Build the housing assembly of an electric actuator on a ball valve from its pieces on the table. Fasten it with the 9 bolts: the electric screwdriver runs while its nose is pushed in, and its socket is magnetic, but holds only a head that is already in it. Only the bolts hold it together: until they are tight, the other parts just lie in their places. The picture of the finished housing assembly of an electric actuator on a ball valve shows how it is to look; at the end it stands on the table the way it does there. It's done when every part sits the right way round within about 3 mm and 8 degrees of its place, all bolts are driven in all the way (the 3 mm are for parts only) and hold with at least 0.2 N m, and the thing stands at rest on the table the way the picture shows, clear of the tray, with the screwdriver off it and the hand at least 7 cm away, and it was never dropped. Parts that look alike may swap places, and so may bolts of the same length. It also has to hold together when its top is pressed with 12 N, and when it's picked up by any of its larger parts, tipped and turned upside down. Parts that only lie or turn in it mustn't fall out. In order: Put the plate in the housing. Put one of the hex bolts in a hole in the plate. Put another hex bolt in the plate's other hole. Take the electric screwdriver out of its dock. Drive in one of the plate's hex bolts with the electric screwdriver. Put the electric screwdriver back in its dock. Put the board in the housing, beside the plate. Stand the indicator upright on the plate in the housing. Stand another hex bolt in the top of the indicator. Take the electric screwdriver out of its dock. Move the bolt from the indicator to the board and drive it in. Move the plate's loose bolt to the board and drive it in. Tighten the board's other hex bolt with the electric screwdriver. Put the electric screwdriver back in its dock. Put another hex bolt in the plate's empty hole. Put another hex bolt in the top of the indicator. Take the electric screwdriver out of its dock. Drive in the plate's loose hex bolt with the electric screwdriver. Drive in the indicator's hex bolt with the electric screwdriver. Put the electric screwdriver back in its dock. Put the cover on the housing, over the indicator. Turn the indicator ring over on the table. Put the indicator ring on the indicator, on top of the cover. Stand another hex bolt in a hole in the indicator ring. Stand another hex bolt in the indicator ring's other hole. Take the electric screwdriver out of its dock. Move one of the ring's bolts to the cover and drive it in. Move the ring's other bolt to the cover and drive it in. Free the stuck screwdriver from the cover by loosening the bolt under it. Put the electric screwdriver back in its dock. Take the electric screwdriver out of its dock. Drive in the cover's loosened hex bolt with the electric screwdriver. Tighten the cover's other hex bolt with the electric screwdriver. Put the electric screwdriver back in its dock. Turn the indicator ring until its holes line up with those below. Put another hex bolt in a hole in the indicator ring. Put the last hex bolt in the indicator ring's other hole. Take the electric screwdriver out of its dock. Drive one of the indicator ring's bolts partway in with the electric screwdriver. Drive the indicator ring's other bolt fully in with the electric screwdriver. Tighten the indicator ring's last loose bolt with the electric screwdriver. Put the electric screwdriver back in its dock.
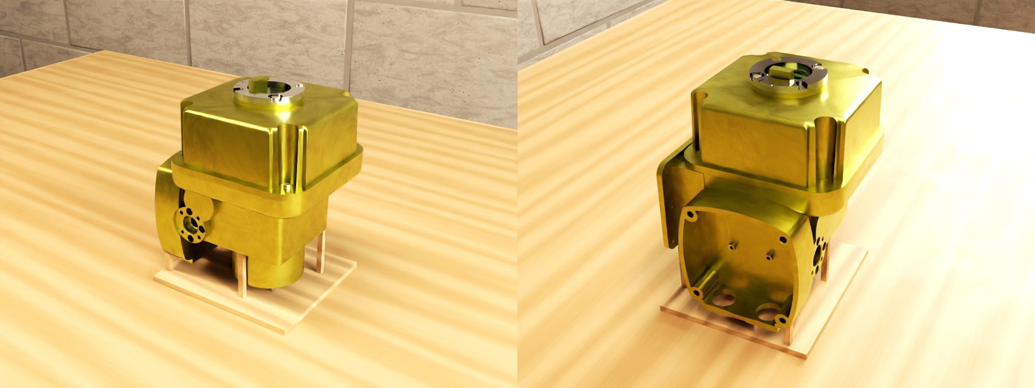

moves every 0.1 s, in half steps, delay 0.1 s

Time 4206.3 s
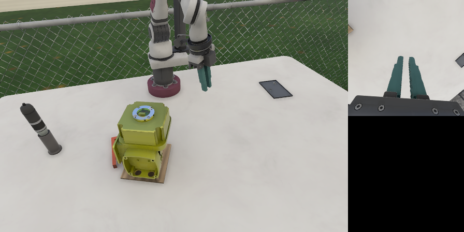C541 R531596397519597512574477564012

R587532560507532512500
R585534561506532511500
R587532560505532509500
R588532562503532510500
R590534561503532510500
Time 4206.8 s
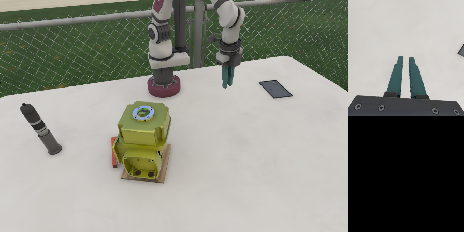C541 R553604413510599512591485539012

R591536560500532509500
R590536558499532507500
R591536560498532505500
R591536560498532505500
R589536559497532504500
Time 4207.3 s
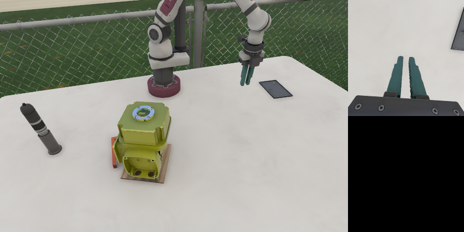C541 R576613428503600509599496512012

R589538559496530505500
R593536559495530503500
R594536560496532500500
R590534561496532500500
R586536558496532500500
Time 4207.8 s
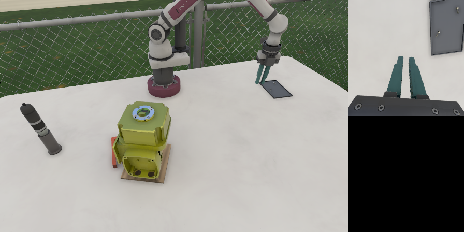C541 R599623444499600504599501484012

R583538553495530498500
R573540547495524496500
R555538534497518495500
R535534522498512496500
R517524511
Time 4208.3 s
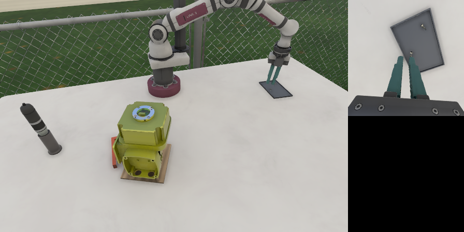C541 R616632455499600500593501463012

R508516502
hold
hold
hold
hold
